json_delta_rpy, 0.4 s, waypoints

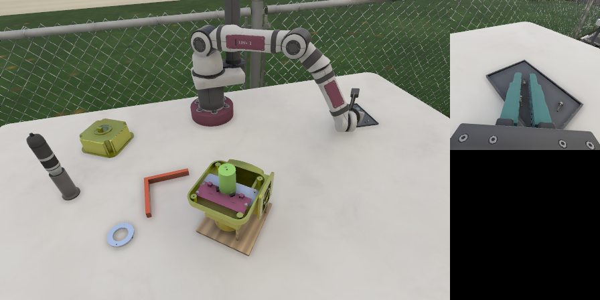R 154 530 24, -66 67 -32, 71 70 0, 12. Camera 866 -125 561, -74 15 -65, 22 97 -4

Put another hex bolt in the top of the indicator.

{"arm": {"position": {"x": -0.4, "y": 0.4, "z": -10.4}, "rotation": {"roll": 0.0, "pitch": 0.0, "yaw": -0.2}}}
